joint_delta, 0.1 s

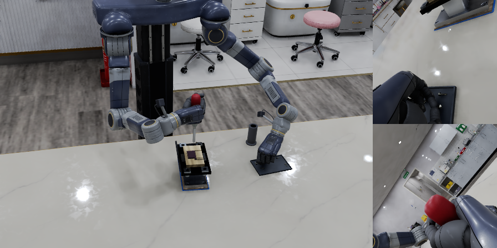R joints 14 26 -23 84 109 -92 18, 380 17 328, -77 63 10, 63 77 8, 0, tips 35 63 103, 20 35 71, 6 36 68, -9 32 63, -22 31 60. L joints 71 49 -90 73 87 -60 -69, 477 278 5, 2 -3 -100, -49 87 -3, 0, tips 18 -40 105, 19 -52 107, 6 -43 65, -10 -40 58, -21 -40 53. Torso joints 590. Base. Camera 1620 -558 1149, -76 32 -57, 38 93 2

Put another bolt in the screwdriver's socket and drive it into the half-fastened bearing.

R500501500501498500500500t499502499i502510484m500509488r499511491l501509488 L501502501506499498506500t501495498i501505497m500499498r500499498l500499499 B500500500
